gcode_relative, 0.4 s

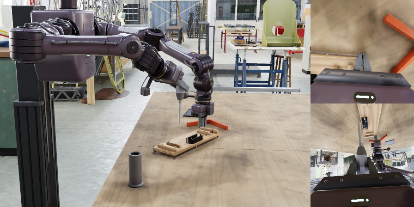R 511 -204 1013, 54 64 -54, -77 64 0, 29. L 592 80 772, 0 0 -100, 55 83 0, 3. Base. Camera 556 -1563 1265, -10 97 -22, 99 10 0

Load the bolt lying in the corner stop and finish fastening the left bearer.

T1 G91 G1 X0.0 Y0.0 Z0.0 A0.0 B0.0 C0.0 S0.0
T2 G91 G1 X-3.1 Y1.6 Z0.0 A0.0 B0.0 C0.0 S6.6
